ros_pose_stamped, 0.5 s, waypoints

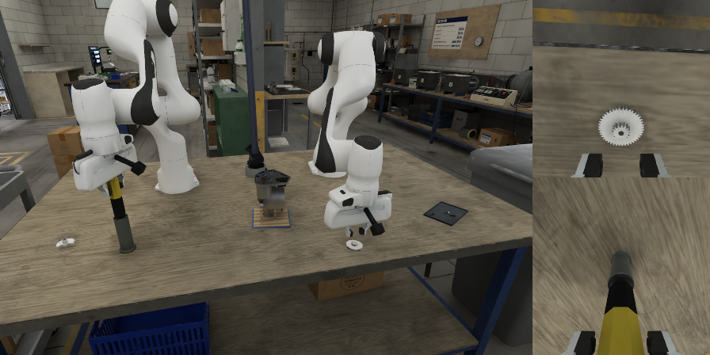R 480 -490 966, 0 1 -100, 91 -42 0, 41. L 626 187 814, 0 0 -100, 5 -100 0, 30. Camera 1310 -239 1325, -89 20 -40, 22 98 -1
right_pose: {position: {x: 0.4798, y: -0.4904, z: 0.9655}, orientation: {x: -0.844, y: -0.537, z: -0.003, w: 0.002}}
right_gripper: {position: 0.0413}
left_pose: {position: {x: 0.6255, y: 0.1871, z: 0.8137}, orientation: {x: -1.000, y: -0.023, z: 0.001, w: 0.002}}
left_gripper: {position: 0.0297}

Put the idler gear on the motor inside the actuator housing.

right_pose: {position: {x: 0.4800, y: -0.4903, z: 0.9672}, orientation: {x: -0.844, y: -0.537, z: -0.001, w: 0.000}}
right_gripper: {position: 0.0461}
left_pose: {position: {x: 0.6254, y: 0.1883, z: 0.7845}, orientation: {x: -1.000, y: -0.023, z: 0.001, w: 0.002}}
